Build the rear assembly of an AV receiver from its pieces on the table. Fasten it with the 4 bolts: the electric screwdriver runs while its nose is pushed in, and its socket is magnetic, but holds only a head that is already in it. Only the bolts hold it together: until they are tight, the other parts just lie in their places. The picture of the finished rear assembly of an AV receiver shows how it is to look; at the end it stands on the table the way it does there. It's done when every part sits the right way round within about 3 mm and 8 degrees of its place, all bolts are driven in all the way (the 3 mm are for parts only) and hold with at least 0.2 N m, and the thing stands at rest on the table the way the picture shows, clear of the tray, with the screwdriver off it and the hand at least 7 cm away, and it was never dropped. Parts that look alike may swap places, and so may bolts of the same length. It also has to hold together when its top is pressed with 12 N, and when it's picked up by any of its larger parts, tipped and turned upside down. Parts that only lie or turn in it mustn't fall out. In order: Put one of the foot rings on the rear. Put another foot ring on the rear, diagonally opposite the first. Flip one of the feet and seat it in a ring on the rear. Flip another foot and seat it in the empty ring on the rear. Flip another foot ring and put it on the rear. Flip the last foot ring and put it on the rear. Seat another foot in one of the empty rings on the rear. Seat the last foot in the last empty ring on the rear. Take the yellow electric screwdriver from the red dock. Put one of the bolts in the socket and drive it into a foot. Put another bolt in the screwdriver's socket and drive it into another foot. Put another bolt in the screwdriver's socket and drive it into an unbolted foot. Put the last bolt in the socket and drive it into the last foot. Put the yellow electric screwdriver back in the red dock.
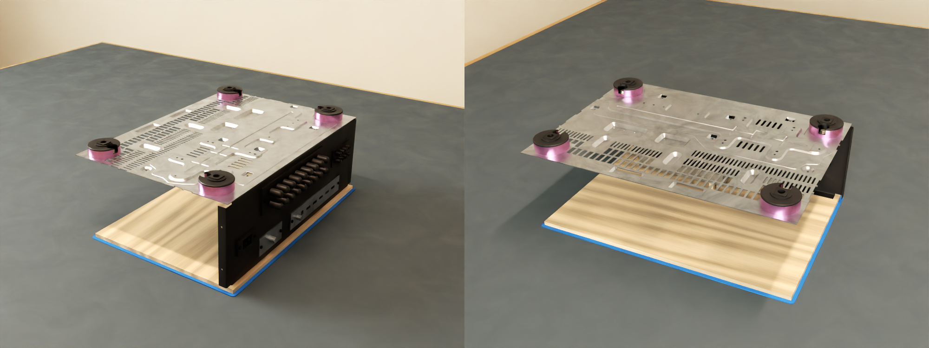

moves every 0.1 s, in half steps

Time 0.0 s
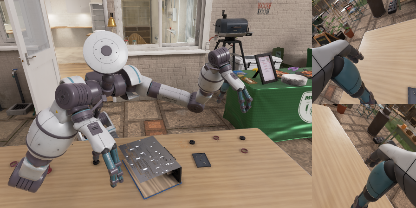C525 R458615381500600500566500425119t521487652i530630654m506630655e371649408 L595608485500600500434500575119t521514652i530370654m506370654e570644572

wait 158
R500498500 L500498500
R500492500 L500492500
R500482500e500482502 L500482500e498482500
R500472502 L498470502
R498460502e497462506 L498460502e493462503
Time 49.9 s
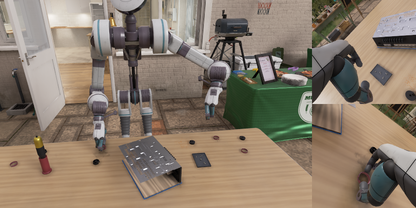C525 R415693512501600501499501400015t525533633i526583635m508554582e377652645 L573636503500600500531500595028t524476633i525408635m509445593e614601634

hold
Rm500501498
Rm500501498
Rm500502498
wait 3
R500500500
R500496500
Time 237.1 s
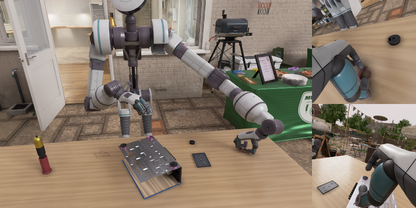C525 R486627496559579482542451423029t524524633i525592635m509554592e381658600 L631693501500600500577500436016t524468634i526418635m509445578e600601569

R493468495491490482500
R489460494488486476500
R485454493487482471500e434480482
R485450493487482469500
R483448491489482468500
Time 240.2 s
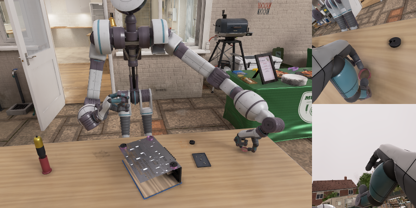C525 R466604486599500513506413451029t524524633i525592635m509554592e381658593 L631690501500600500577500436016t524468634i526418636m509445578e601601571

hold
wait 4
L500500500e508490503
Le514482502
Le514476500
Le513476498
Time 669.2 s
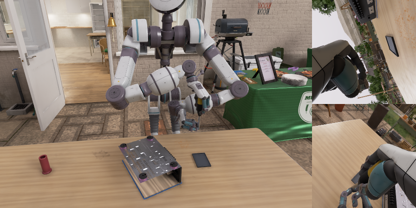C525 R564632518502600503544502410023t520534652i534576654m508580653e444614525 L565662517587515453545515588000t525450633i528434635m509445583e637623573

R494500501498440498500
R496498501498426500500
R498498502498420502500
R500500500500428502500
R498500498500456500500 Lt499497499
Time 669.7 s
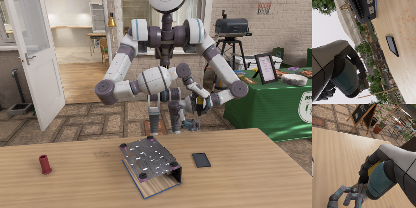C525 R564632519500600501585501447023t521534652i534576654m508580653e430605522 L565662517587514453545515588000t525450633i528434635m509445584e637623573

R498498498
hold
hold
hold
hold
Re557652601
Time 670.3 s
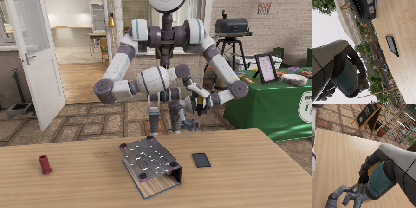C525 R564632519500600502588501453023t521534652i534576654m508580653e428604522 L565662517587515453545515588000t525450633i528434635m509445584e637623573

hold
hold
Lm500500499
Li500504498
Li500503498
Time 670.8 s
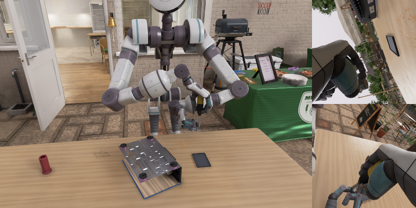C525 R564631519500600502588500453023t520534652i534576654m508580653e435623535 L565661517587515453545516588000t524450633i528434635m509445583e637623573

Li500503499
Lt500498499m500500501
hold
Li500502499m500500502
Lm500500502
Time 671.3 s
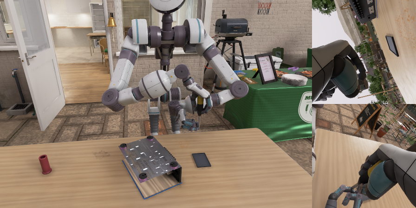C525 R564631519500600502588501453023t520534652i534576654m508580653e435623535 L565662517587515453545515588000t524450634i528435635m509445584e637623573

R500496500
R500490500
R500484500 Lm500500501
R500478500 Lt501498499
R500472502
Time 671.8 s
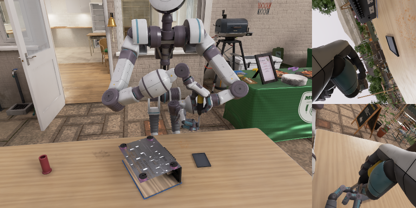C525 R564629519500600502588501453023t520534652i534576654m508580653e436622534 L565662517587515453545515588000t524449633i528434635m509446586e637623573

R500470500
R498474500 L500502500i500501499
R498480500 Li500501500
R500486500
hold
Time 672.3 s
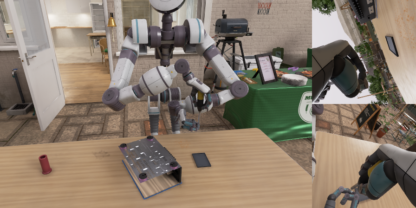C525 R563624519500600502588501453023t520534652i534576654m508580653e438620532 L565662517587515453545515588000t524449633i528435635m509446586e637623573

Lt500498499m500500501
hold
hold
hold
hold
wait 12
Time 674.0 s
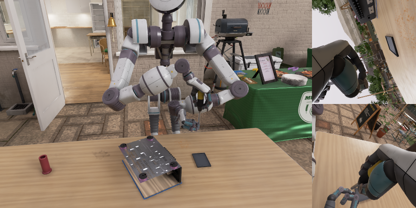C525 R564624519500600502588501453023t520534652i534576654m508580653e438620532 L565662517587515453545515588000t524449633i528435635m509446587e637623573

hold
hold
hold
hold
hold
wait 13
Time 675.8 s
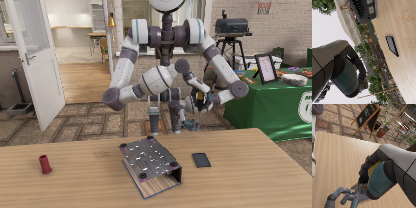C525 R564624519500600502588501453023t520534652i534576654m508580653e438620532 L565662517587515453545515588000t524449633i528435635m509446587e637623573

hold
hold
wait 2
R496492499
R490482498
R481462493502502502500
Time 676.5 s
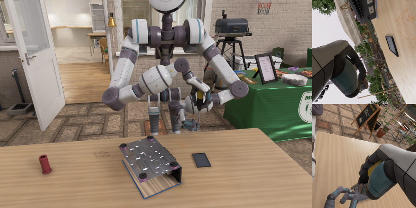C525 R562622518500600502588501453023t520534652i534576654m508580653e437620531 L565662517587515453545515588000t524449633i528435635m509446587e637623573

R470442487503504505500
R455426480503504505500 L504496499502500502500
R441418475503506505500 L513494498503500507500e517498519
R432416472503506507500 L526488492506500513500e536496539
R424420468505506507500 L541480487511500520500e553490556
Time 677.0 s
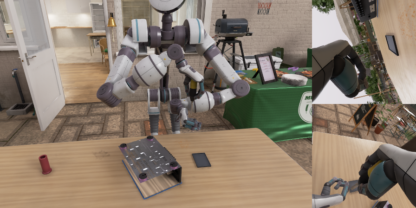C525 R549604513496600504586506449023t520534652i534576654m508580653e433610525 L569660516586521454543515589000t524449633i528435635m509446587e641623577

R417428465505506507500 L560470480514500527500e569476567
R411438462505506507500 L571466478516500533500
R409448464503506509500 L578464475518500536500
R403456461503508507500 L578460473518500536500
R400468458505508507500 L580460473518500536500
